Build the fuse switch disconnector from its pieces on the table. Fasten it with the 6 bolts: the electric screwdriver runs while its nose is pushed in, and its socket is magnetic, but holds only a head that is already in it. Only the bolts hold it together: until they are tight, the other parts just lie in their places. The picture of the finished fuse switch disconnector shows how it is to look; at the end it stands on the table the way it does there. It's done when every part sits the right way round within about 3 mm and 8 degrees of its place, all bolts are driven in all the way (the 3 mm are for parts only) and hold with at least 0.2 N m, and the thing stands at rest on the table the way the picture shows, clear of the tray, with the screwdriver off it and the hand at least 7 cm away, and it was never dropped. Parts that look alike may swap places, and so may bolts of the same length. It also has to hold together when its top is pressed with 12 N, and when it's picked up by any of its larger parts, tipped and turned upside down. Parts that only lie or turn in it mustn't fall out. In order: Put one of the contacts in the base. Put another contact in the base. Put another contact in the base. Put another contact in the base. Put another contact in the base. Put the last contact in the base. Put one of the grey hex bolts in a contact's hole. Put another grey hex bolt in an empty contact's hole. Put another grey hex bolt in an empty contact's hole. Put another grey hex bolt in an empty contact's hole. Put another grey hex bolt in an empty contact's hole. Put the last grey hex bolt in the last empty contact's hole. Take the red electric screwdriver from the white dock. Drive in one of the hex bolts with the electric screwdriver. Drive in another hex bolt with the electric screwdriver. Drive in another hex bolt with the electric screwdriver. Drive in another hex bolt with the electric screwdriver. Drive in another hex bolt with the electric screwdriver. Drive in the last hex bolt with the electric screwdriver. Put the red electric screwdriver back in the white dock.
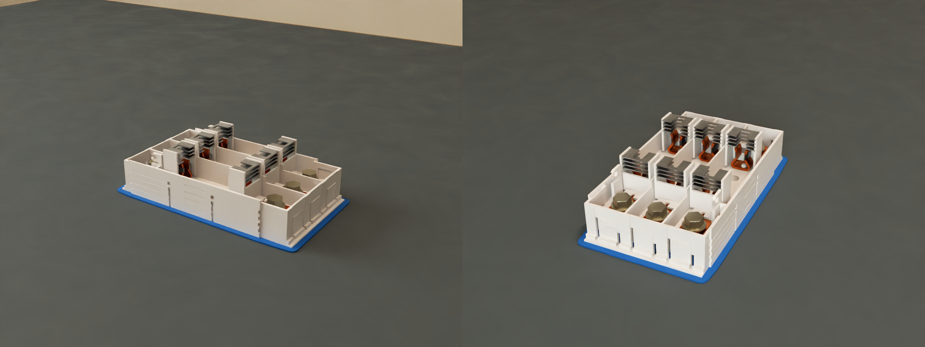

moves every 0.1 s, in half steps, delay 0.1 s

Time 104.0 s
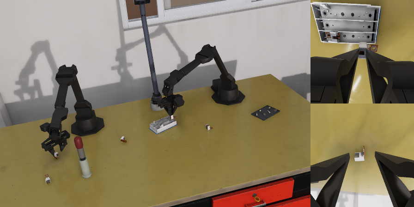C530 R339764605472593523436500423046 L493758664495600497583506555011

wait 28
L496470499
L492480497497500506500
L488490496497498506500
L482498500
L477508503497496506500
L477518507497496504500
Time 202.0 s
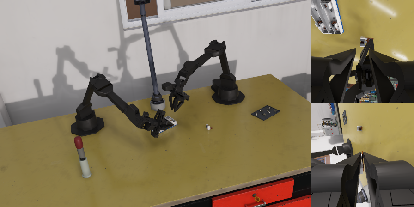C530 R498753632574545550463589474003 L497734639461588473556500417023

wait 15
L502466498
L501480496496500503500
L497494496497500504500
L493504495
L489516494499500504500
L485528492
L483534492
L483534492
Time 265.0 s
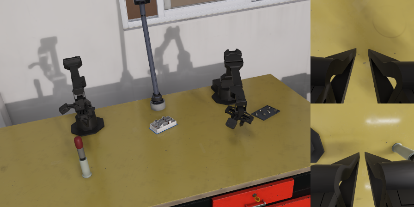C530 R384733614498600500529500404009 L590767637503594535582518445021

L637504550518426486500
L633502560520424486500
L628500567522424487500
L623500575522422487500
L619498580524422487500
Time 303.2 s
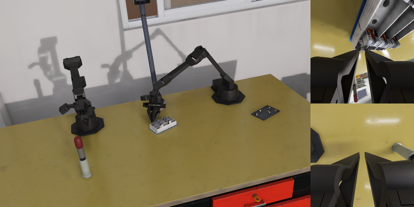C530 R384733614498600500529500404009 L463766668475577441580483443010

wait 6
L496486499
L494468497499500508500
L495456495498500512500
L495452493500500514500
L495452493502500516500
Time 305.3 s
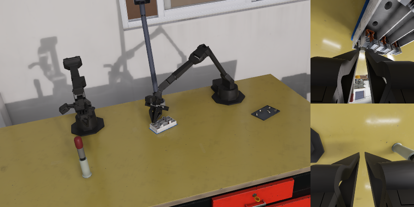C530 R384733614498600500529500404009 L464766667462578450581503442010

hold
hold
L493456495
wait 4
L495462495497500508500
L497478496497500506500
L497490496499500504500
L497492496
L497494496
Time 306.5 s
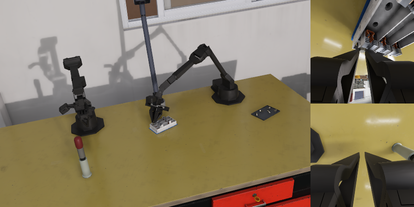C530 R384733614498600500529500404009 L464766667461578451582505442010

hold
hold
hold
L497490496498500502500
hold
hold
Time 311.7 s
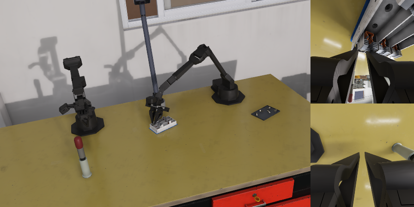C530 R384733614498600500529500404009 L465767667461578451582504442014

L487422492
L494404485496498512500
L508390473498492512500
L534398454502482512500
L565418434507472511504
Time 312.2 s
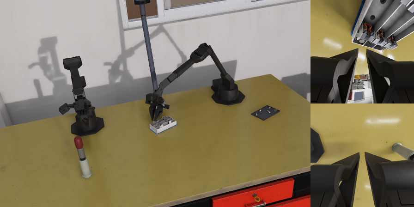C530 R384733614498600500529500404009 L466761666462579451582505443014

L590438417511464511500
L608454411515458510500
L618462413517456510500
L622462419517454512500
L625464426516454514500
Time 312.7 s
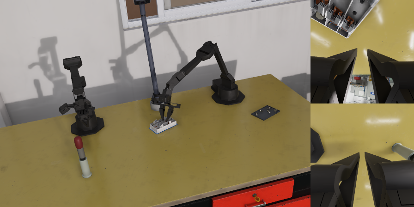C530 R384733614498600500529500404009 L485757650472583451594512467018

L628466432516452514500
L633466439516452514500
L636466445516450516500
L637466453514450518500
L640468462514448518500
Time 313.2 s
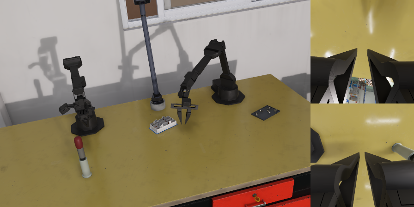C530 R384733614498600500529500404009 L511756637482588456598521502018

L641470470514448518500
L642474476516446518500
L643478483514446520500
L646484491513444522500
L647486499513442522500
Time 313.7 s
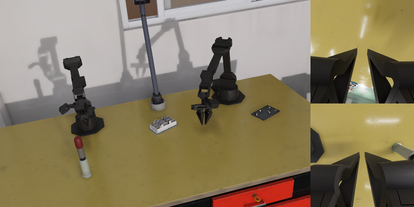C530 R384733614498600500529500404009 L541756632488592462587528540018

L644486507513438524500
L643486517511436524500
L642486527511436524500
L640488537509434525500
L637488544509432527500
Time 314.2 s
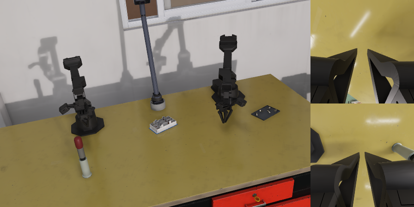C530 R384733614498600500529500404009 L570758634490594469557531576018

L632488554508428529500
L627490561508426529500
L620490568506424531500
L613492575504422531500
L605492578502422533500
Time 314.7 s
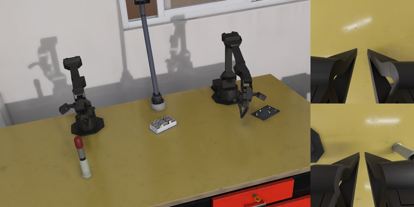C530 R384733614498600500529500404009 L597759646487595471505530595018

L594494581502422533500
L584498582498422532500
L576504581496420532500
L568510580494420531500
L563514577492420531500
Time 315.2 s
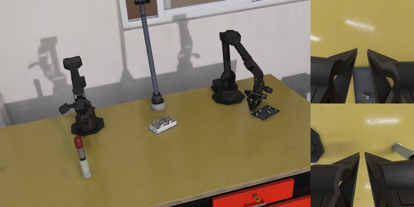C530 R384733614498600500529500404009 L616761663483592465448522583018

L555516576490420529500
L549516575488420527500
L541514570489422525500
L534512563487428522500
L524508548490444517500
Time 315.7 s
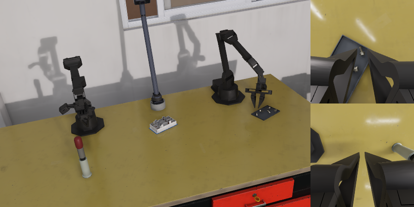C530 R384733614498600500529500404009 L627766679487587452410510542018

L514502530492462511500
L508498515
L505496505496490501500
hold
hold
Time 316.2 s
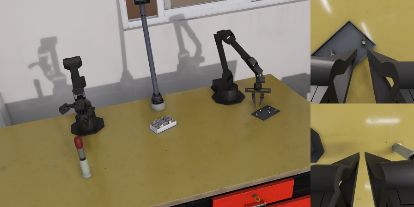C530 R384733614498600500529500404009 L629767684492585447402504522018

hold
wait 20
L500500498
L499506496498500498500
L495514491500502500500
L492522483
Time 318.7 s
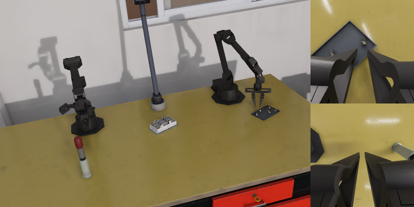C530 R384733614498600500529500404009 L629768684492584447402505521018

L491530479
L491532477502500500500
L492530483
L495524489
L499518494
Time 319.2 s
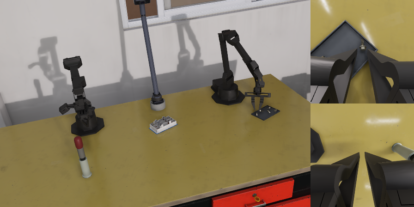C530 R384733614498600500529500404009 L627774681491585448403503522018

L501514496
L500512498
L498510500
L498508500502500500500
L498506500502500500500
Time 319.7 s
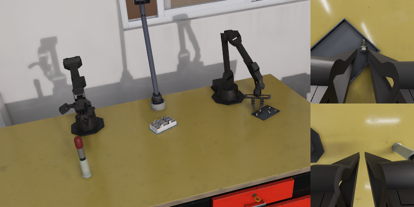C530 R384733614498600500529500404009 L627776680491585448403504522018

hold
L498506502
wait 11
L498506502502502500482
hold
hold
hold
L498506502
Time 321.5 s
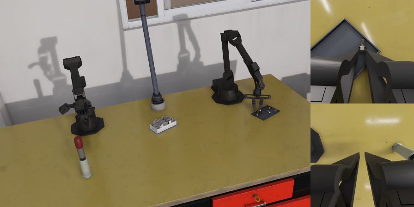C530 R384733614498600500529500404009 L627776680491585448402503522010

L502498498500502498500
L507486493497502496500
L509474489495502495500
L509460489
L510450487495500495500
L509446489
L509454491
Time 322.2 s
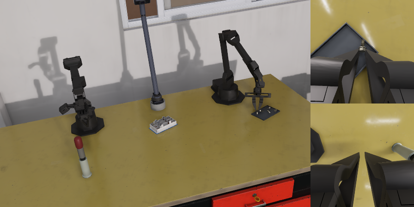C530 R384733614498600500529500404009 L627772679491584447402504521009

L507464493
hold
hold
hold
hold
hold
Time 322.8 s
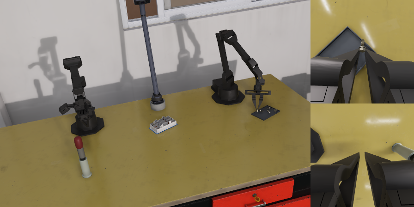C530 R384733614498600500529500404009 L627768680492584447403504522009

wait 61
L505488493
L503494492498504498500
L498496486501512496500
L490494472504528488500
L481488457504546482500
L471482444505562474500
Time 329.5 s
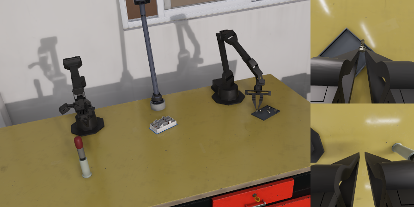C530 R384733614498600500529500404009 L627769678490585448404505527009

L466478437506572471500
L460476432506578467500
L457474430505580464500
L451472427503578464500
L447472425501578464500
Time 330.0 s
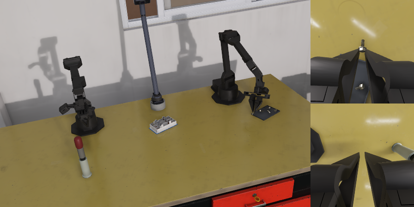C530 R384733614498600500529500404009 L618766667484590459430519569009

L442474422499578464500
L438476421497578461500
L430480422493578463500
L422482421491578462500
L413482422489578464500
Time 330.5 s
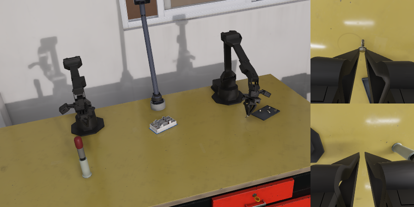C530 R384733614498600500529500404009 L606763654488594468482529594009

L405480423487576464500
L395480426484576466500
L386478429482576465500
L376474433480578467500
L369472438480576467500
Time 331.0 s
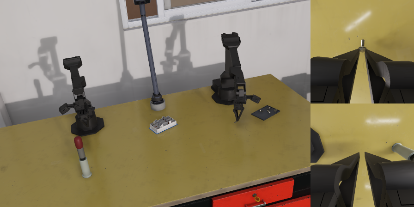C530 R384733614498600500529500404009 L586762641493594468540532586009

L360470445478576469500
L355470453478574471500
L351470464475572473500
L350470474475568475500
L347472484475566479500
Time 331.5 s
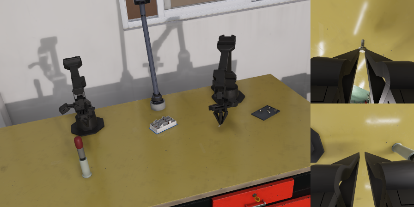C530 R384733614498600500529500404009 L559759633494592460583526549009

L346470492474564480500
L347470500472562480500
L348470508472560482500
L347474516472560484500
L350476525472558486500
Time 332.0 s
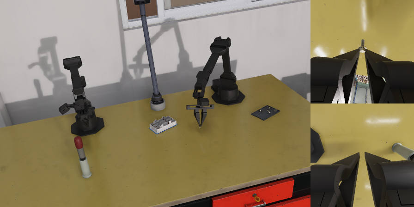C530 R384733614498600500529500404009 L529757633489586451599515505009

L351476531472556486500
L352476539471554488500
L353476547471554490500
L356476556473552492500
L360474564473552492500
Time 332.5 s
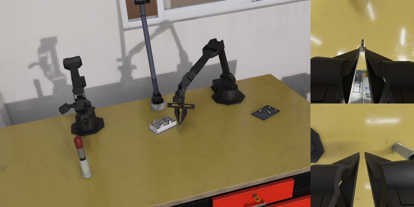C530 R384733614498600500529500404009 L501756641478580444594502466009

L366474571472550494500
L369472578474548497500
L379478577476546497500
L396488569480538499500
L420504554484530500500
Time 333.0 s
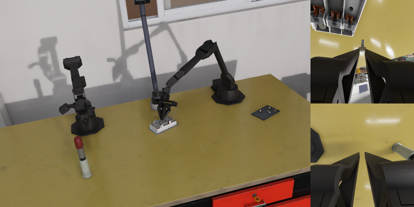C530 R384733614498600500529500404009 L475755656463572442577488437009

L449520534490518501500
L474528517494510501500
L487520504
L494510501
hold
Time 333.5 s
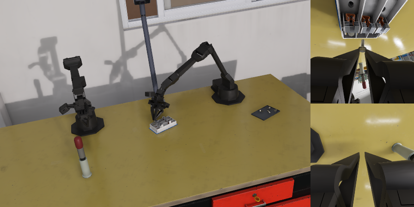C530 R384733614498600500529500404009 L466760664457570443568483428009

hold
L496494501
hold
hold
hold
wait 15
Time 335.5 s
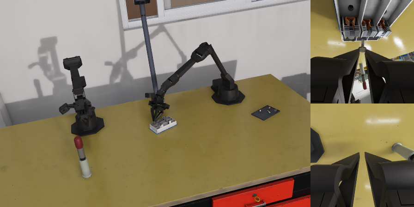C530 R384733614498600500529500404009 L466762664457570443567483428009

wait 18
L496490499
L496490497499500504500
L499494496
L501500494
L503508492
L503512492
L501510494
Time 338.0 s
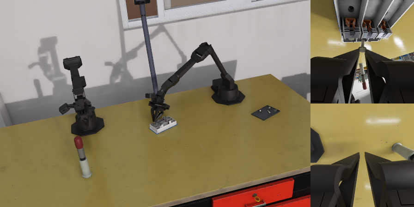C530 R384733614498600500529500404009 L466763663456569443568483428009

L500506498
L498502500
L496500503
L495498505500502502500
hold
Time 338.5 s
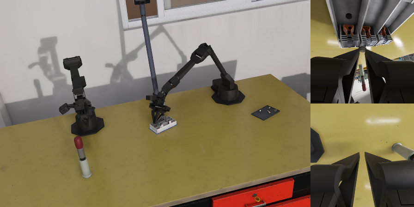C530 R384733614498600500529500404009 L467766663457569443568483429009

hold
L495496507
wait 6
L495494505
L496492503
hold
L496492503500500502500
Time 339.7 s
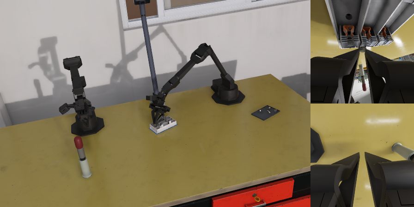C530 R384733614498600500529500404009 L466766663456569443567483428009

hold
L497494504
L497494506
hold
hold
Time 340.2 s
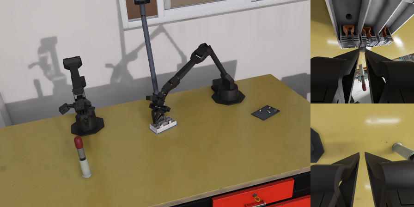C530 R384733614498600500529500404009 L466766663456569442568483428009

hold
L497494508
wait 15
L495492505
L496486503499500504500
L496470503499500506500
L494456503497500508500
L496452503
L495458505
L497476508497500506500
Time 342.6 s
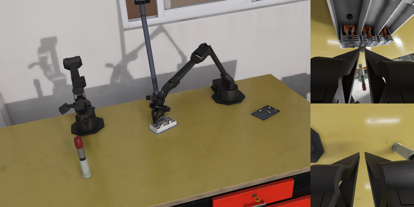C530 R384733614498600500529500404009 L466765663456569442568483428009

L497494508499500504500
L495496505500502502500
L493496505
hold
hold
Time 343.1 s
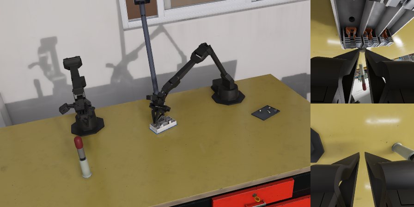C530 R384733614498600500529500404009 L467766664456569442568483428009

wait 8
L492488501499500504500
L490478497499500506500
L489462494501500510500
L487448492500500512500
L487444492502500512500
L489444491502500514500
L491448491504498515500
